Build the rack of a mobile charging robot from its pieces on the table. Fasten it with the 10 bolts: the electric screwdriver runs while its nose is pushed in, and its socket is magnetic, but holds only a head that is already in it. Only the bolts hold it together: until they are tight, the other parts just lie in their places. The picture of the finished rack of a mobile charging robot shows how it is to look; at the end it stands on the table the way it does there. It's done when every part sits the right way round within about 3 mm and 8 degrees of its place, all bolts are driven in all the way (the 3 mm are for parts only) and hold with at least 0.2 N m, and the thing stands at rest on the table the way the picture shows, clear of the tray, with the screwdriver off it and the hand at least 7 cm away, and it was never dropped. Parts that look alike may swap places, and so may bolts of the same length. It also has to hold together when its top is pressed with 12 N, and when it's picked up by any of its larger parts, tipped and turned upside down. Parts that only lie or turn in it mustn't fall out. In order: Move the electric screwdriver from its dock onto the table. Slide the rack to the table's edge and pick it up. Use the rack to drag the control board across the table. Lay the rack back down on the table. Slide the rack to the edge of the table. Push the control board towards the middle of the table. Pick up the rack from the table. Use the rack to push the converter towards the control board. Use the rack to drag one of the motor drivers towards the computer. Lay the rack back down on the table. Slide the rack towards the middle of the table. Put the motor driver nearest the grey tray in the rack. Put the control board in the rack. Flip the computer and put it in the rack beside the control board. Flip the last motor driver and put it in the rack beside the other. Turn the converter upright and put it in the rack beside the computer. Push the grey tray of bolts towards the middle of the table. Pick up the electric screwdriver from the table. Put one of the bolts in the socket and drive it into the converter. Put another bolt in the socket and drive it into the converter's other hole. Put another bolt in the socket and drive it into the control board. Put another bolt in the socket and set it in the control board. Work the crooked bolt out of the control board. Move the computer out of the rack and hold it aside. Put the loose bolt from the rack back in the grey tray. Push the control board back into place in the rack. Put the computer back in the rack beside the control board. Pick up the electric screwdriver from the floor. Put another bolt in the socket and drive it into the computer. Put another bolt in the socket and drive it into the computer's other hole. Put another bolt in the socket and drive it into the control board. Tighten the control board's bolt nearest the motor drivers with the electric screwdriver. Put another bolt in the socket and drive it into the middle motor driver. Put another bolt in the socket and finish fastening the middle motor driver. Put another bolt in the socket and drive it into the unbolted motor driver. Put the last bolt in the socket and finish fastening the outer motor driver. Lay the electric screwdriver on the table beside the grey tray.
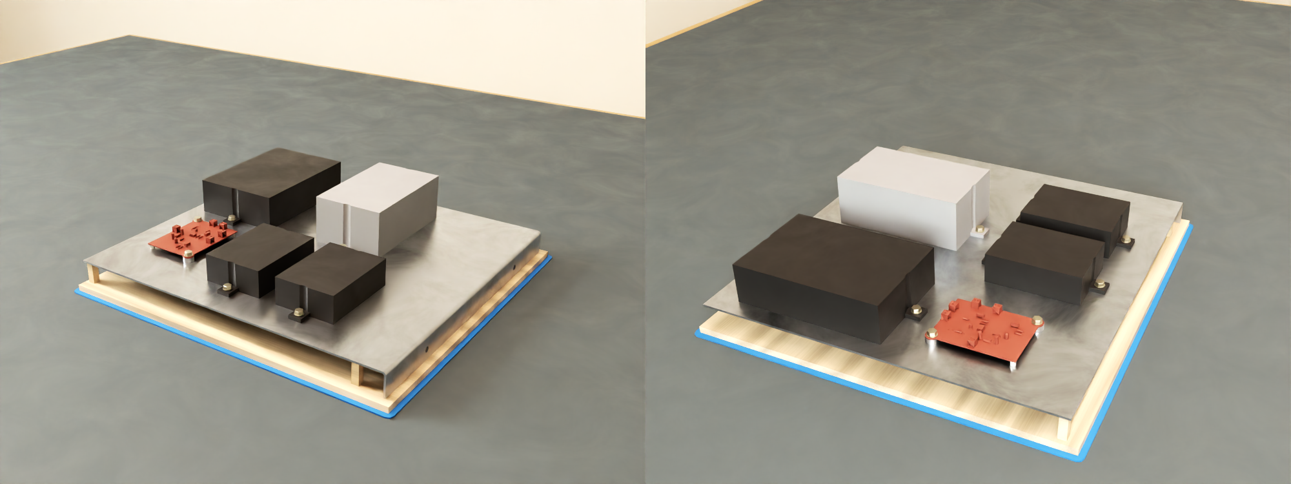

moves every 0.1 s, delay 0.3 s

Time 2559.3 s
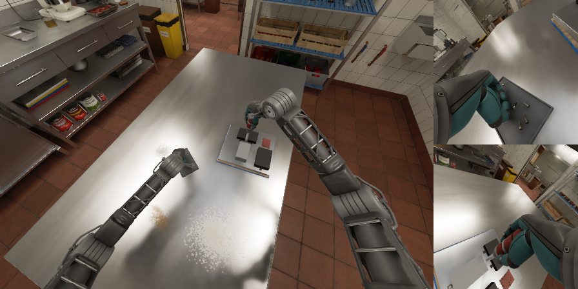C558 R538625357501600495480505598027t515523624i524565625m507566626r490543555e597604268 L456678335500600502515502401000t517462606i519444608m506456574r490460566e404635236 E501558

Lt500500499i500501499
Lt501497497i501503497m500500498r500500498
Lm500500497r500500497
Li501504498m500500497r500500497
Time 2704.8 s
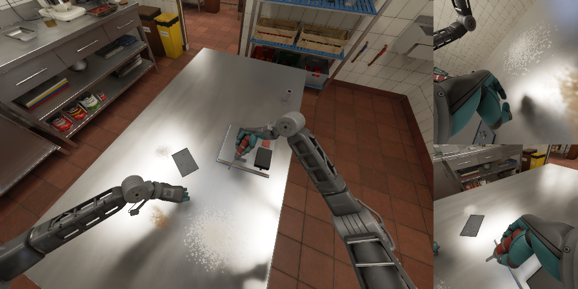C558 R529634330460582459464527589027t516524624i524565626m507566626r490543555e602617255 L459670289506596527401502515002t517466607i519441608m506457574r490460566e367603225 E501558

R540487519512503486500 L500500511499480500500
R540491519512503486500 L500499510498481499500
R538495519512503487500 L500499511498481499500
R533501517510503488500 L499500511498481499500
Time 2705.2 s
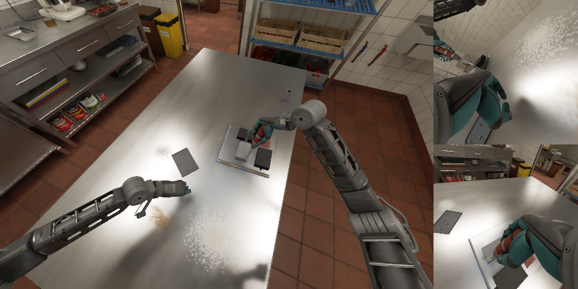C558 R546627339476594476472517594027t516524624i524565626m507566626r490543555e609610255 L459670293499597525401503487002t517466607i519441608m506457574r490460566e368605224 E501558

R527507515508502491500 L499500511498480499500
R521514512505502494500 L499500511498480499500
R517519509 L500500511498481499500
R513520507501500499500 L500500511498481500500
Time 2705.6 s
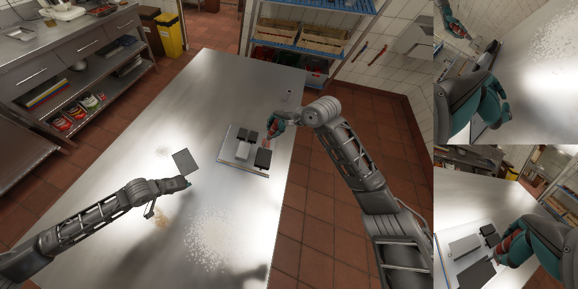C558 R563625347493599492478506597027t516524624i524565626m507566626r490543555e614606253 L458670298494598521408503460002t517466607i519441608m506457574r490460566e370609223 E501558

R509517506501500499500 L500500511498481500500e512515501
R505509503 L500500510499481499500
L500500510499481498500
L500501511499481498500
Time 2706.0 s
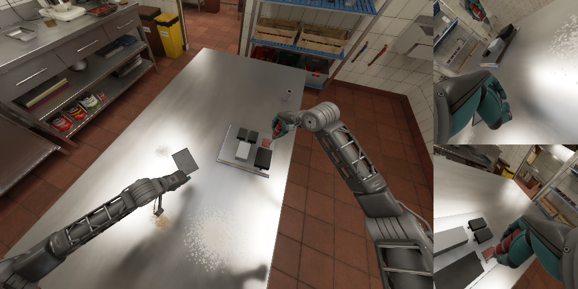C558 R570632351499600497480503598027t516524624i524565626m507566626r490543555e615607251 L458670302490598516423502437002t517466607i519441608m506457574r490460566e374615223 E501558

L500500512499481498500
L500500511500481499500
R500499501 L500499510500480499500
L501500510499480498500
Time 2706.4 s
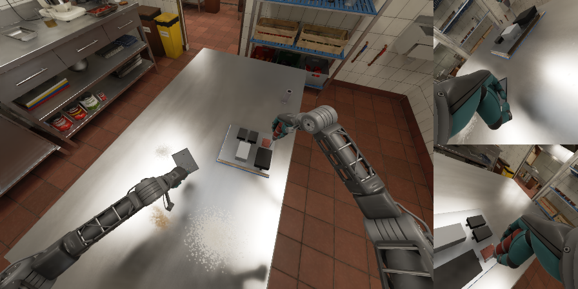C558 R571635352499600497480502598027t516524624i524565626m507566626r490543555e615608250 L458670306489599511443502418002t517466607i519441608m506457574r490460566e380622223 E501558

L501500511499481498500
L500499513500481498500
L500499513500481498500
L500500512499481498500
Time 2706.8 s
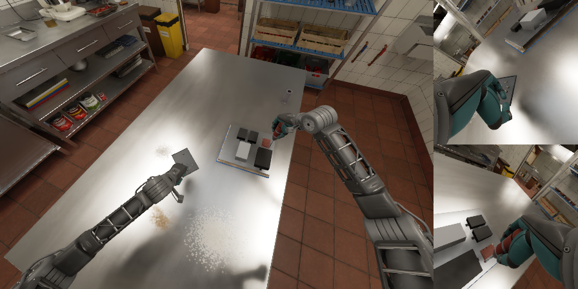C558 R571635352499600497480502598027t516524624i524565626m507566626r490543555e615608251 L458670310489599506468502405002t517466607i519441608m506457574r490460566e387629223 E501558

L500500511499481499500
L500500511500481499500e520509508
L500499510501481498500
L500499509501481498500
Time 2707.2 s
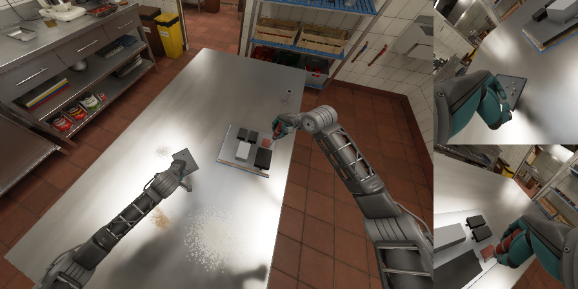C558 R571635352499600497480502598027t516524624i524565626m507566626r490543555e615608251 L458670315492600502495502400002t517466607i519441608m506457574r490460566e396635225 E501558

L500500509501481498500
L501499510501481499500
L501499510501481499500
L500499510501481498500
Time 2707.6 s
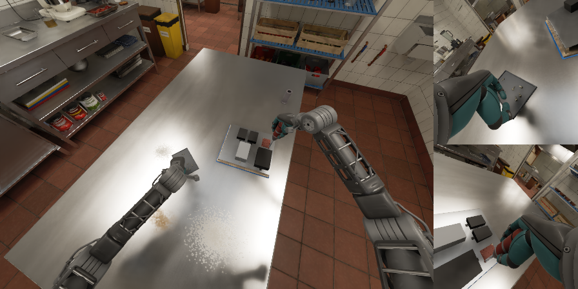C558 R571635352499600497480502598027t516524624i524565626m507566626r490543555e615608251 L458670319494600500522502403002t517466607i519441608m506457574r490460566e405638228 E501558

L500500510501481498500
L500500510501481499500
L501499509501483499500
L500499507501487499500e512500509
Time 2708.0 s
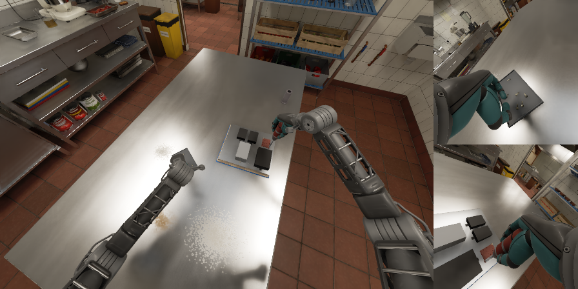C558 R571635352499600497480502598027t516524624i524565626m507566626r490543555e615608250 L458670323497600500548502412002t517466607i519441608m506457574r490460566e414641231 E501558

L500500505501492499500
L499500503500496500500
L500500501
L501500500500500500500
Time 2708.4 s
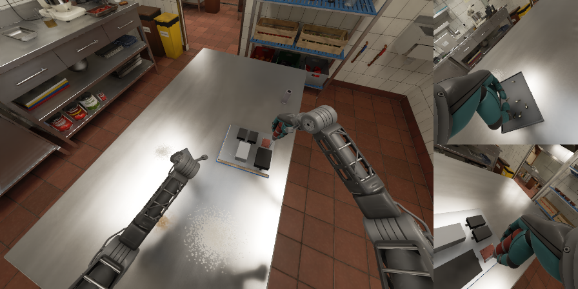C558 R572635352500600497480502598027t516524624i524565626m507566626r490543555e615608250 L458670326499600501567501426002t517466607i519441608m506457574r490460566e422642235 E501558

hold
hold
hold
hold
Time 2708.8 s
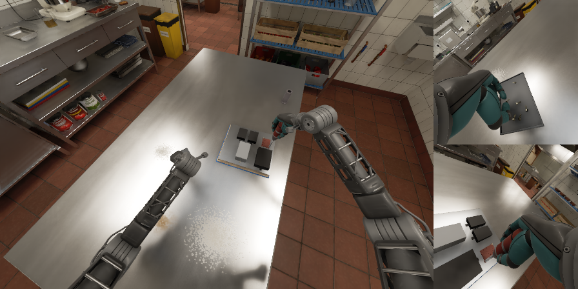C558 R571635352499600497480502598027t516524624i524565626m507566626r490543555e615608251 L458669327499600501570501429002t517466607i519441608m506457574r490460566e423641236 E501558

hold
hold
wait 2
Rt502531489
hold
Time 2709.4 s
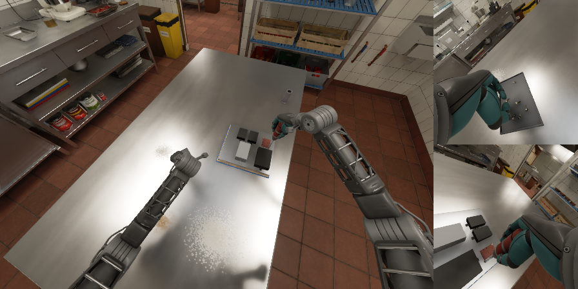C558 R571635352499600497480502598027t516524624i524565626m507566626r490543555e615608251 L458670327499600501570502428002t517466607i519441608m506457574r490460566e423641236 E501558

hold
hold
hold
hold
hold
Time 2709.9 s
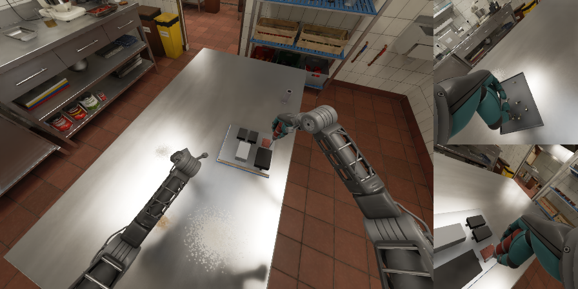C558 R571635352499600497480502598027t516524624i524565626m507566626r490543555e615608251 L458670327499600501570502428002t517466607i519441608m506457574r490460566e423641236 E501558

hold
hold
Rt503531489
hold
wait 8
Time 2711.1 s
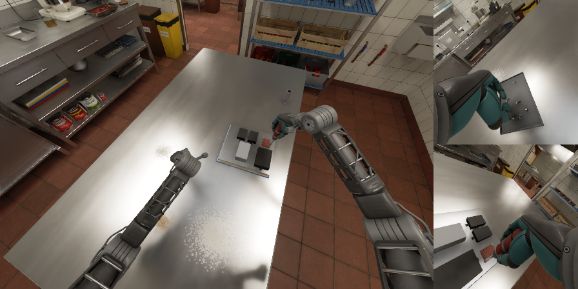C558 R571635352499600497480502598027t516524624i524565626m507566626r490543555e615608251 L458670327499600501570502428002t517466607i519441608m506457574r490460566e423641236 E501558

hold
hold
hold
hold
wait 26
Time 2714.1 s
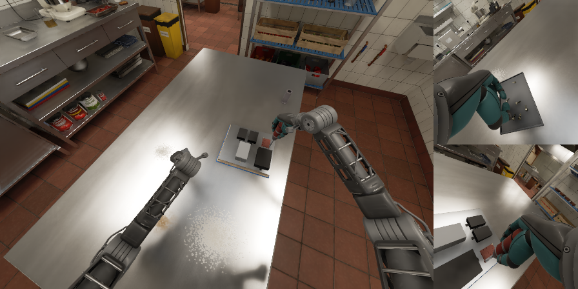C558 R571635352499600497480502598027t516524624i524565626m507566626r490543555e615608251 L458670327499600501570502428002t517466607i519441608m506457574r490460566e423641236 E501558

hold
hold
hold
hold
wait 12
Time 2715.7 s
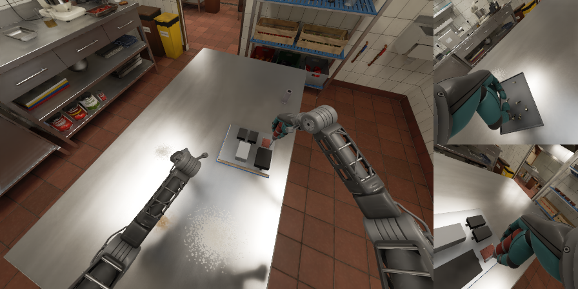C558 R571635352499600497480502598027t516524624i524565626m507566626r490543555e615608251 L458670327499600501570502428002t517466607i519441608m506457574r490460566e423641236 E501558

hold
hold
hold
hold
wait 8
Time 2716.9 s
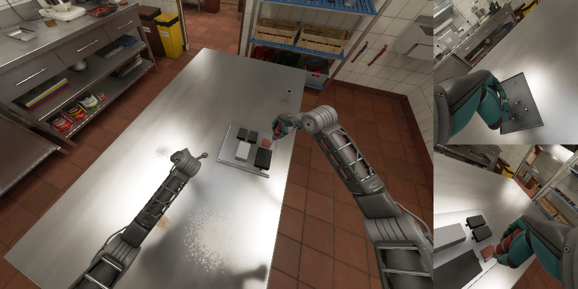C558 R571635352499600497480502598027t516524624i524565626m507566626r490543555e615608251 L458670327499600501570502428002t517466607i519441608m506457574r490460566e423641236 E501558

hold
hold
hold
hold
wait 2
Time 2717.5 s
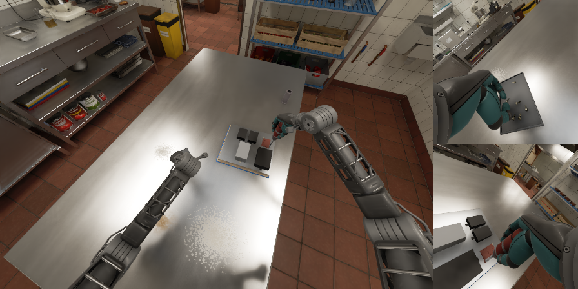C558 R571635352499600497480502598027t516524624i524565626m507566626r490543555e615608251 L458670327499600501570502428002t517466607i519441608m506457574r490460566e423641236 E501558

hold
hold
hold
hold
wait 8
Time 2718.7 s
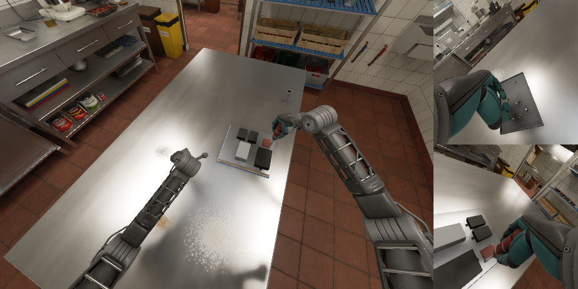C558 R571635352499600497480502598027t516524624i524565626m507566626r490543555e615608251 L458670327499600501570502428002t517466607i519441608m506457574r490460566e423641236 E501558

hold
hold
hold
hold
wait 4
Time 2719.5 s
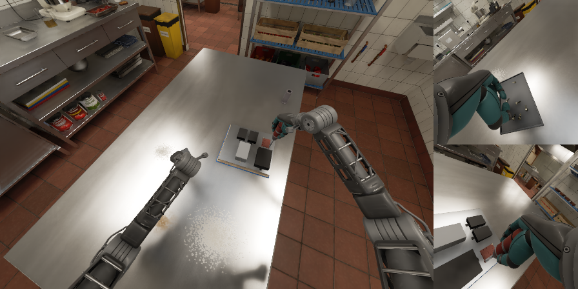C558 R571635352499600497480502598027t516524624i524565626m507566626r490543555e615608251 L458670327499600501570502428002t517466607i519441608m506457574r490460566e423641236 E501558

hold
hold
hold
hold
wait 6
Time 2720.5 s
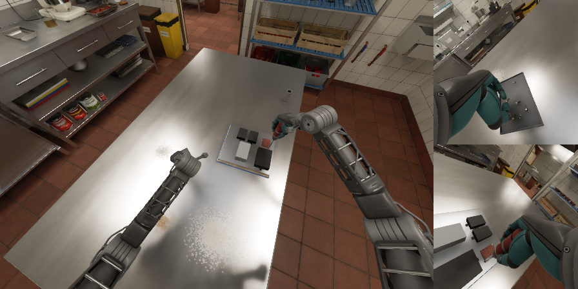C558 R571635352499600497480502598027t516524624i524565626m507566626r490543555e615608251 L458670327499600501570502428002t517466607i519441608m506457574r490460566e423641236 E501558

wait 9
R501500501
hold
R501501501
R500501500
R500501500
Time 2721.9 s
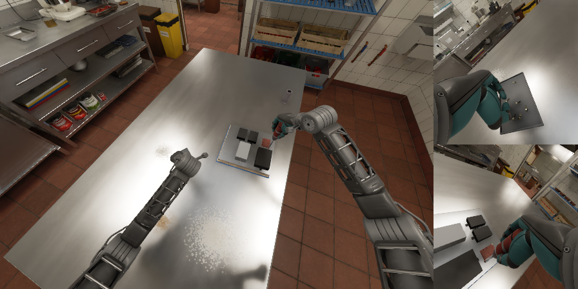C558 R572635352499600497480502598027t516524624i524565626m507566626r490543555e615608251 L458670327499600501570502428002t517466607i519441608m506457574r490460566e423641236 E501558

R500500500
hold
hold
hold
